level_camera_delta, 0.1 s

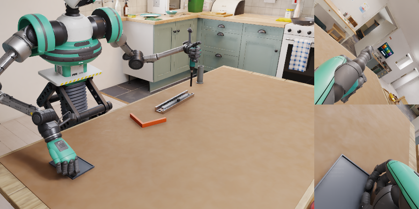R -307 658 859, -6 100 0, 77 4 -64, 0, tips 18 37 106, 19 57 108, 6 44 66, -10 42 59, -22 41 53. L 164 378 1530, -57 -3 -82, -82 1 57, 0, tips 65 -96 79, 21 -45 80, 5 -43 80, -11 -36 77, -29 -49 77. Base. Camera 658, 0 41 91, 100 -1 0

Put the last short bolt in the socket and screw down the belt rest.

R499502500500500500500t500500500i500501500m500500500r500499501l501500501 L500499500501500499500t500500500i500500498m500499497r500499496l500500500
